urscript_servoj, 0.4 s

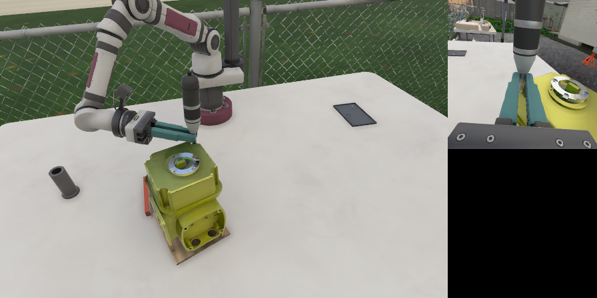R joints 47 53 89 23 121 -9, 403 -110 211, 37 92 -15, 93 -37 5, 9. Camera 866 -125 561, -74 15 -65, 22 97 -4
servoj([0.8132, 0.9207, 1.5496, 0.4018, 2.1145, -0.1649])
rq_move(225)

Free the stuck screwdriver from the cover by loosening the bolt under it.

servoj([0.8134, 0.9216, 1.5484, 0.3999, 2.1199, -0.1673])
rq_move(255)
